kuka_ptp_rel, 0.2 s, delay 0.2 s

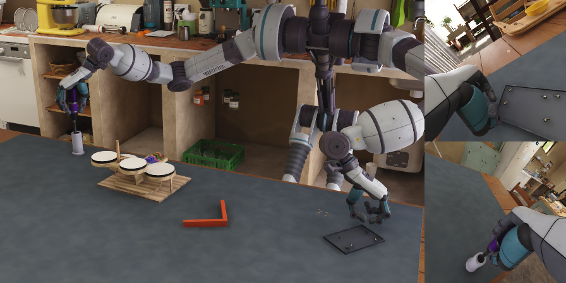R joints 26 60 31 93 39 -82 27, 584 -830 949, 1 -3 -100, 72 -70 3, 25, tips 22 35 153, 33 80 154, 8 81 154. L joints 110 49 -106 107 60 -105 157, 661 326 787, 3 3 -100, 8 -100 -3, 0, tips 24 -45 133, 27 -72 136, 9 -54 93. Torso joints 418. Base. Camera 2017 472 1547, -84 -41 -37, -44 90 0

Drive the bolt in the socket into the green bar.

R: PTP_REL {A1 -0.16, A2 0.26, A3 0.49, A4 2.93, A5 2.35, A6 -1.47, A7 -1.71}
R: GRIP(10.1)
R: SET_thumb({thumb_x -0.1, thumb_y -1.0, thumb_z 0.0})
